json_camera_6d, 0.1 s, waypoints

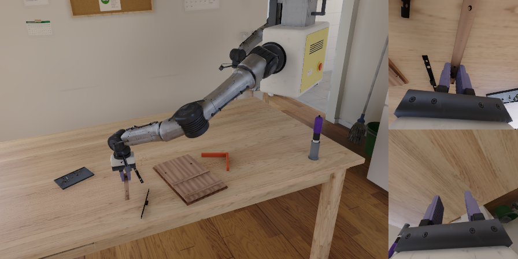R 261 -276 1830, 4 90 43, 17 -43 89, 46. L -291 200 1286, 4 90 43, -97 13 -19, 15. Base. Camera 763, -4 -90 -43
{"right": {"position": [0.261, -0.276, 1.830], "rotation": [-0.985, -0.034, 0.169, 0.167, -0.433, 0.886], "gripper": 0.046}, "left": {"position": [-0.291, 0.200, 1.286], "rotation": [0.225, 0.412, -0.883, -0.973, 0.135, -0.185], "gripper": 0.015}, "base": [0.000, 0.000, 0.000]}

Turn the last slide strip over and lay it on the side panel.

{"right": {"position": [0.260, -0.276, 1.831], "rotation": [-0.985, -0.035, 0.166, 0.165, -0.432, 0.887], "gripper": 0.046}, "left": {"position": [-0.291, 0.187, 1.280], "rotation": [0.222, 0.412, -0.883, -0.974, 0.135, -0.182], "gripper": 0.000}, "base": [0.000, 0.000, 0.000]}
